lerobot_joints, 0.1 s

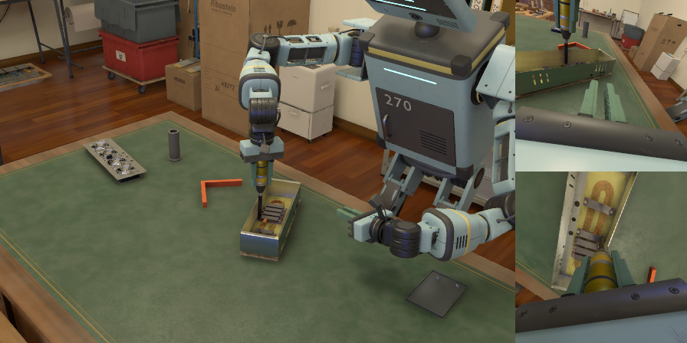R joints 120 29 -106 81 -83 76 -12, 579 -169 145, 2 2 -100, 89 -46 1, 32. L joints 60 27 -40 78 120 -73 95, 500 62 115, -17 -97 -17, -99 17 0, 12. Torso joints 425. Base. Camera 1550 775 918, -62 -62 -48, -71 70 2
{"right_j1.pos": 119.7, "right_j2.pos": 28.9, "right_j3.pos": -106.0, "right_j4.pos": 81.1, "right_j5.pos": -83.4, "right_j6.pos": 75.7, "right_j7.pos": -12.1, "right_grip.pos": 29, "left_j1.pos": 59.9, "left_j2.pos": 27.5, "left_j3.pos": -40.3, "left_j4.pos": 77.7, "left_j5.pos": 120.1, "left_j6.pos": -73.0, "left_j7.pos": 95.1, "left_grip.pos": 11, "t1.pos": 425.0, "forward.pos": 0.0, "left.pos": 0.0, "turn_left.pos": 0.0}

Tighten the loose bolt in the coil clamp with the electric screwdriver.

{"right_j1.pos": 119.2, "right_j2.pos": 28.9, "right_j3.pos": -106.0, "right_j4.pos": 81.0, "right_j5.pos": -83.4, "right_j6.pos": 75.3, "right_j7.pos": -12.2, "right_grip.pos": 0, "left_j1.pos": 59.9, "left_j2.pos": 27.4, "left_j3.pos": -40.3, "left_j4.pos": 77.6, "left_j5.pos": 120.1, "left_j6.pos": -73.0, "left_j7.pos": 95.1, "left_grip.pos": 11, "t1.pos": 425.0, "forward.pos": 0.0, "left.pos": -0.2, "turn_left.pos": 0.0}
